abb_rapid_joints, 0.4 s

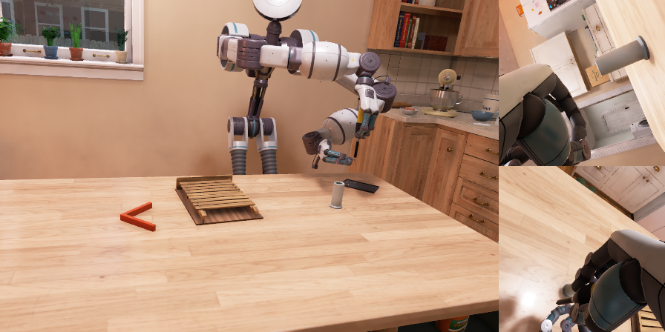R joints 110 8 -91 79 61 -94 83, 779 138 269, -21 -8 -97, 95 -27 -18, 18, tips 22 39 153, 34 77 154, 9 80 154. L joints 89 35 -110 105 -35 -85 36, 773 126 146, 77 64 -7, -64 75 -18, 0, tips 24 -50 133, 28 -64 135, 9 -55 88. Torso joints 489. Base. Camera 2050 -702 539, -91 30 -29, 29 96 8
T_ROB_R: MoveAbsJ [109.8,7.6,-90.5,78.8,61.2,-94.0,82.9], vmax, fine, tool0;
T_ROB_R: g_MoveTo 18.5;
T_ROB_R: Set_thumb [22.1,39.4,152.5];
T_ROB_R: Set_index [33.7,76.6,154.4];
T_ROB_R: Set_middle [8.8,80.0,153.6];
T_ROB_L: MoveAbsJ [88.6,34.9,-109.6,105.1,-35.1,-85.3,35.8], vmax, fine, tool0;
T_ROB_L: g_MoveTo 0.0;
T_ROB_L: Set_thumb [24.0,-49.8,133.2];
T_ROB_L: Set_index [27.9,-64.5,135.2];
T_ROB_L: Set_middle [8.9,-54.6,87.6];
Set_torso [489.1];
Set_base [0.0,0.0,0.0];

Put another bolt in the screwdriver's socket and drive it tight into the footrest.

T_ROB_R: MoveAbsJ [111.0,8.8,-89.4,79.1,62.3,-94.5,81.4], vmax, fine, tool0;
T_ROB_R: g_MoveTo 3.6;
T_ROB_R: Set_thumb [22.3,62.3,144.6];
T_ROB_R: Set_index [32.3,69.5,152.4];
T_ROB_R: Set_middle [8.2,66.9,148.4];
T_ROB_L: MoveAbsJ [88.5,35.2,-109.4,105.4,-34.7,-85.3,35.9], vmax, fine, tool0;
T_ROB_L: Set_thumb [24.4,-51.3,132.0];
T_ROB_L: Set_index [27.8,-63.5,134.3];
T_ROB_L: Set_middle [8.9,-54.7,87.4];
